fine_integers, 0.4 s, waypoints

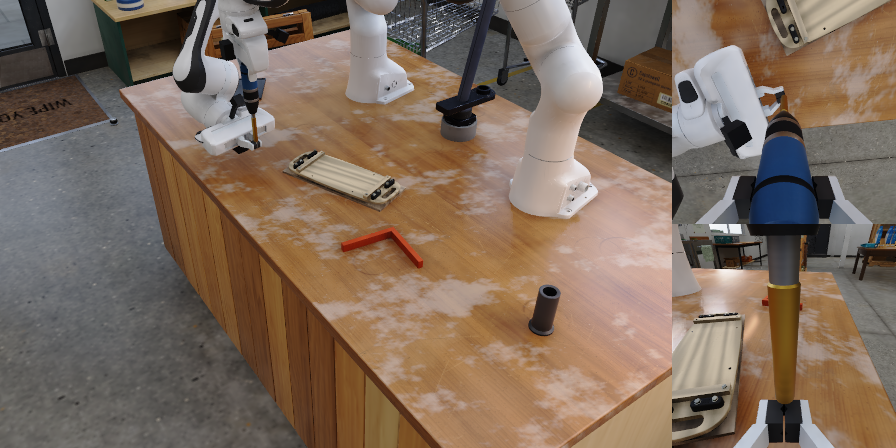R 578 -130 96, -17 98 -14, 98 17 0, 1. L 577 -123 293, -3 2 -100, 11 99 1, 36. Camera 1173 1180 917, -43 -67 -60, -84 55 -2
57755,-13017,9582,-11712,-13926,-10169,127,57741,-12281,29333,-1664,-31037,-214,3619

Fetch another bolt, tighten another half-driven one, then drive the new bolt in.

57755,-13014,9685,-11699,-13912,-10178,0,57720,-12260,29345,-38,-31105,-147,0
